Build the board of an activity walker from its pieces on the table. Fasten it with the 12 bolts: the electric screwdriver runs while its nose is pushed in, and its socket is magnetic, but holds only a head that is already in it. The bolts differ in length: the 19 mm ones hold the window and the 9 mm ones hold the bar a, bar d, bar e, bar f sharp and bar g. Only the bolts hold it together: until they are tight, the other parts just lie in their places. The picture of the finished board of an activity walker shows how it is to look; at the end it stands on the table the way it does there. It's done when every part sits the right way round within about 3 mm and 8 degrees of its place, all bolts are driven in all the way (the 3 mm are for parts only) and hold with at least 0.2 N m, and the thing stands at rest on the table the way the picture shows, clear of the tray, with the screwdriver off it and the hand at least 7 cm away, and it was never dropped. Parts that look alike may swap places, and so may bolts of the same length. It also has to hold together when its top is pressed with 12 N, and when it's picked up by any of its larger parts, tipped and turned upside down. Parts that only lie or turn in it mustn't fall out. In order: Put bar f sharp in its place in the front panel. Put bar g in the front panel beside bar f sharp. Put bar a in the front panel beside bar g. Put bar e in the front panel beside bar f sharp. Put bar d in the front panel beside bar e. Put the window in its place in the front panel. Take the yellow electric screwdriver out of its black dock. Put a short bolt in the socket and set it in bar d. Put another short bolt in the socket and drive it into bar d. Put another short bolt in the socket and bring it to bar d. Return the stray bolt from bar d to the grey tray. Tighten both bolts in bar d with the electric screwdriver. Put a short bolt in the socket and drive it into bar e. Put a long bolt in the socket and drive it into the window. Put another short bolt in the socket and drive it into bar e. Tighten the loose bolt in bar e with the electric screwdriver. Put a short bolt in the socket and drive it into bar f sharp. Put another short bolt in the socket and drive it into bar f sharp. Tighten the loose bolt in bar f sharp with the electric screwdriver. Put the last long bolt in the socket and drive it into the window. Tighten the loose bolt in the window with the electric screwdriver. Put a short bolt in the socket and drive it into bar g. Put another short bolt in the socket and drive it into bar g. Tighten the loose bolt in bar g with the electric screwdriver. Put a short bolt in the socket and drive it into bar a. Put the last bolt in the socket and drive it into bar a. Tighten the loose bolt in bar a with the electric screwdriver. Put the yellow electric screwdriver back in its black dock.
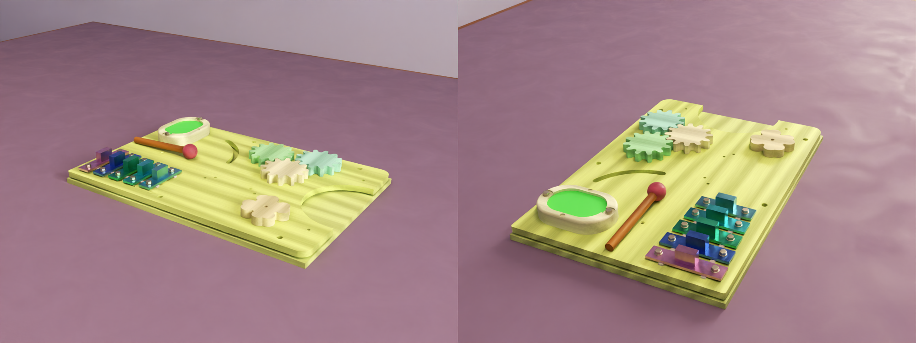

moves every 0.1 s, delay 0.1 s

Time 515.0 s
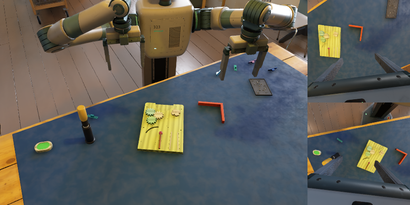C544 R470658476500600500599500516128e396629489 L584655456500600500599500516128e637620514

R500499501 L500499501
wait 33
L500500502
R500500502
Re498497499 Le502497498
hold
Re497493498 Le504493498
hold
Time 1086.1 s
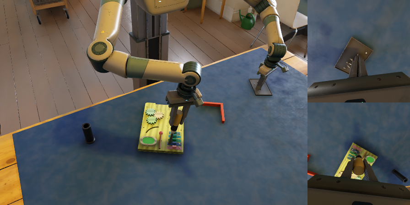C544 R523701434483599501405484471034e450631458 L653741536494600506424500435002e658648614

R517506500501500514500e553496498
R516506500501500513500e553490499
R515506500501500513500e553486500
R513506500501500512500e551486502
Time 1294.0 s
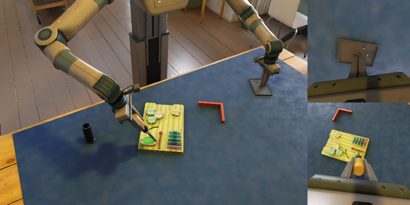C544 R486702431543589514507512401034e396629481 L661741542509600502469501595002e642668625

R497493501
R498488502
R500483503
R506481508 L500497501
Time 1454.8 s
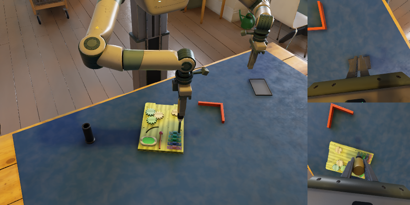C544 R530699450502600500504500400034e443625457 L634708543500600500503500600009e654653625

R498499500
R499499500
R500499501
hold
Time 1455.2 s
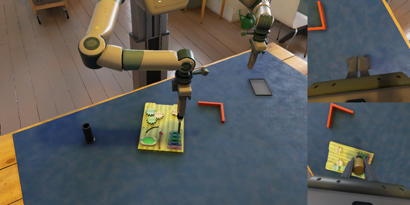C544 R529699450502600500504500400034e443625457 L634708543500600500503500600009e654653625

hold
R499499501
hold
R499500500
hold
R499501500
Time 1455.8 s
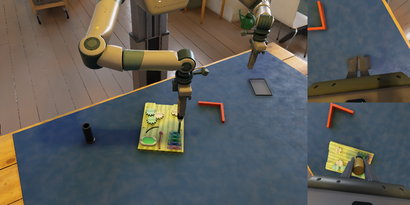C544 R529699450502600500504500400034e443625457 L634708543500600500503500600009e654653625

R499498501
hold
hold
hold
hold
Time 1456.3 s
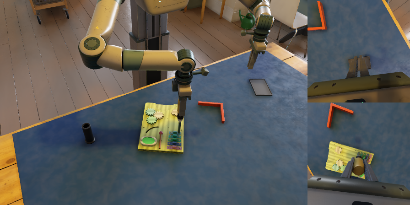C544 R529699450502600500504500400034e443626457 L634708543500600500503500600009e654653625

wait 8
R499500500
R499502500
R499505500
R499506501
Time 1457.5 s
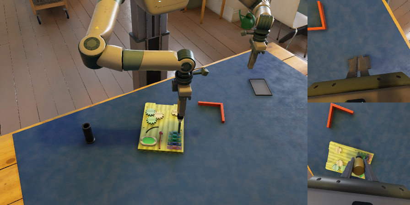C544 R529699450502600500504500400034e443625457 L634708543500600500503500600009e654653625

hold
R499504500
hold
R499504501
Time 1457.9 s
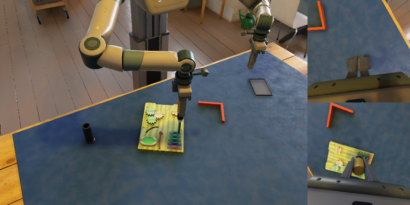C544 R529700450502600500504500400034e444626458 L634708543500600500503500600009e654653625

hold
R499504501
hold
hold
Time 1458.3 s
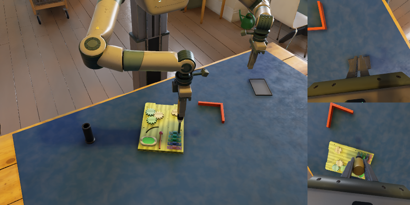C544 R529700450502600500504500400034e444626458 L634708543500600500503500600009e654654625

R499504501
hold
R499504501
R499505501
